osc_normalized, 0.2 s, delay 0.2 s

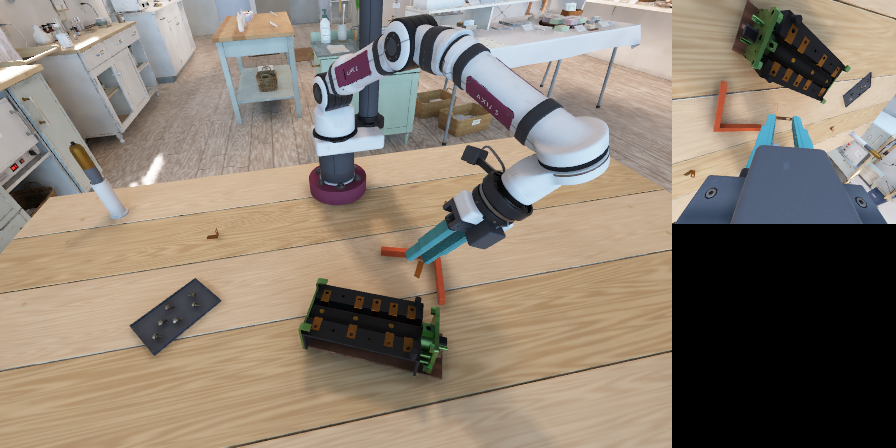R 449 63 163, -27 -45 -85, 2 -89 46, 24. Camera 762 -117 539, -74 10 -66, 17 98 -4

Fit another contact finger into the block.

[0.086, -0.249, -0.030, 0.023, 0.271, 0.353, 0.55]
